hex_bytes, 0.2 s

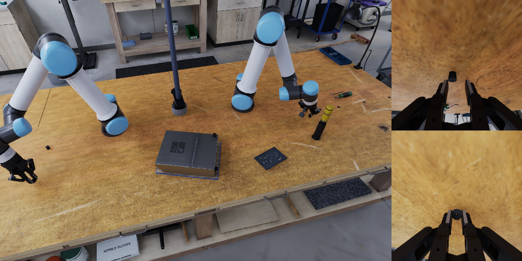R -816 955 688, 27 96 -7, 27 0 96, 17. L 682 947 1157, 36 86 36, -70 -1 72, 32. Camera 999, -1 69 73, 100 2 0

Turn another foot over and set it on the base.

84280180981352E814DC18008008008008008009F6
